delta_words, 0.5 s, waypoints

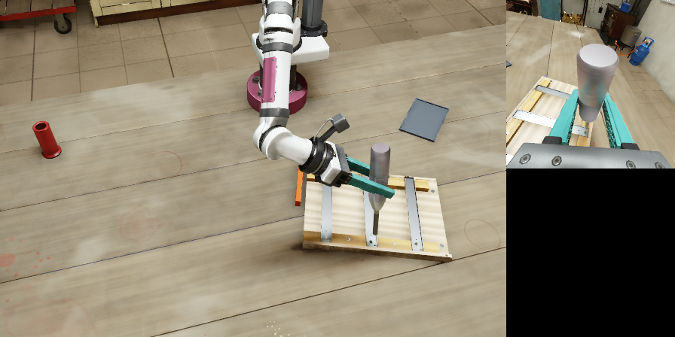R 253 725 616, 89 44 -6, 2 -16 -99, 36. Camera 1668, 0 74 67, 100 0 0

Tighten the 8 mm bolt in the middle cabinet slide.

R left 21 down 20 away 40 tipnear 14 ccw 4 tipright 9 close 36
